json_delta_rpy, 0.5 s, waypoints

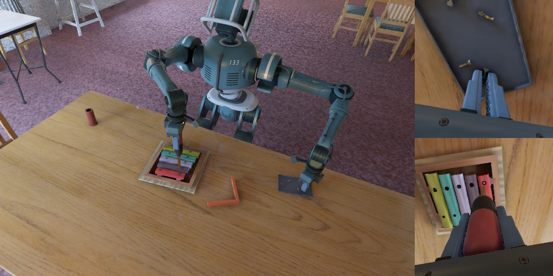R 553 8 992, 0 -2 -100, 97 26 -1, 35. L 352 525 776, 0 0 -100, -94 34 0, 8. Base. Camera 1203 427 1718, -67 -30 -67, -43 90 3

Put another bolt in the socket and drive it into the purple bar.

{"right": {"position": {"x": -0.3, "y": 0.0, "z": 0.9}, "grip": 0.00}, "left": {"position": {"x": -0.7, "y": -0.1, "z": -3.2}, "grip": 0.06}}
